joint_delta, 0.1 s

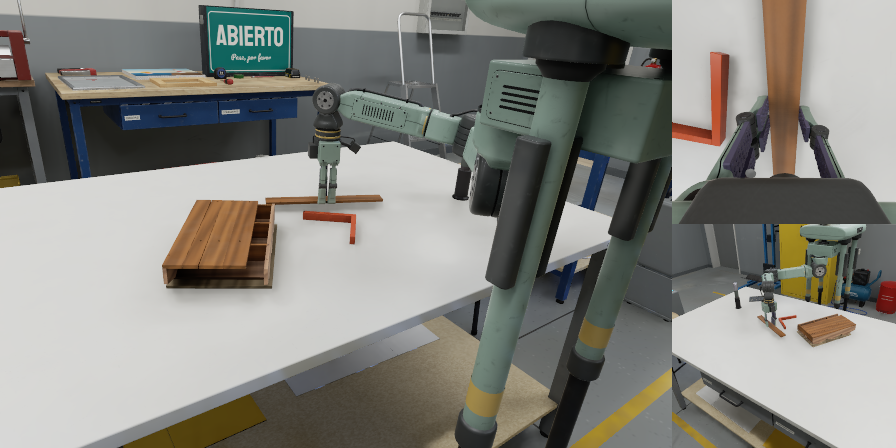R joints 48 87 -82 88 87 -98 -28, 790 -41 39, 0 0 -100, 93 -38 0, 36. Torso joints 592. Base. Camera -174 598 460, 75 -53 -40, -56 -83 5

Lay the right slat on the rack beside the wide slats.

R495517524516520475503487 B500500500
